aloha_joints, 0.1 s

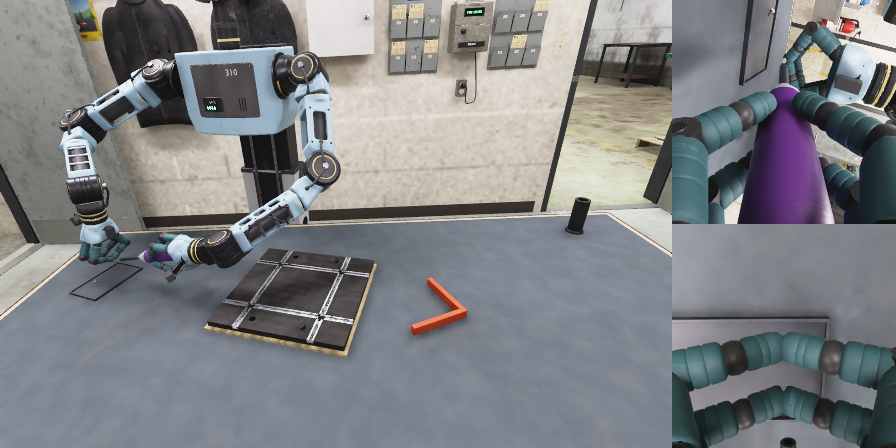R joints 51 53 -80 99 -120 78 54, 431 -269 33, -2 -12 -99, -100 9 1, 0, tips 19 -6 107, 19 5 107, -19 5 107, -19 -6 108. L joints 31 18 -54 65 119 -57 92, 447 -69 88, -9 -96 -25, 18 -26 95, 9, tips 19 12 130, 19 -12 129, -19 -10 129, -19 11 129. Torso joints 739. Base. Camera 1052 589 548, -85 -26 -46, -27 96 -5
[0.541, 0.317, -0.947, 1.138, 2.077, -0.991, 1.612, 0.08, 0.019, 0.012, 0.130, 0.019, -0.012, 0.129, -0.019, -0.010, 0.129, -0.019, 0.011, 0.129, 0.897, 0.924, -1.395, 1.723, -2.103, 1.369, 0.938, 0.00, 0.019, -0.006, 0.107, 0.019, 0.005, 0.107, -0.019, 0.005, 0.107, -0.019, -0.006, 0.108, 0.739, 0.000, 0.000, 0.000]

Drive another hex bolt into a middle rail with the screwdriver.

[0.536, 0.312, -0.950, 1.145, 2.071, -0.974, 1.619, 0.00, 0.018, 0.001, 0.125, 0.021, 0.008, 0.119, -0.017, 0.007, 0.120, -0.017, -0.007, 0.120, 0.897, 0.924, -1.395, 1.723, -2.103, 1.369, 0.938, 0.00, 0.019, -0.001, 0.103, 0.019, -0.003, 0.100, -0.019, -0.004, 0.100, -0.019, 0.003, 0.100, 0.739, 0.000, 0.000, 0.000]
